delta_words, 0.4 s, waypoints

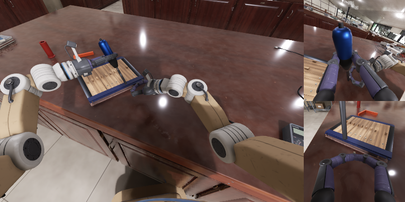R -90 464 470, -78 46 43, 48 1 88, 0, tips 0 -5 129, 0 4 129. L -148 294 472, 80 3 59, 55 -40 -73, 14, tips 0 -9 150, 0 -39 157. Base. Head -8 50. Camera 535, 0 77 64, 100 0 0

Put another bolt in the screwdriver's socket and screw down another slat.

R left 17 up 1 near 15 tipaway 2 ccw 3 tipleft 2t500501500i500496496 L left 1 tipnear 1 cw 1 tipright 1 close 13t504450458i496565481 B500500500 E500500
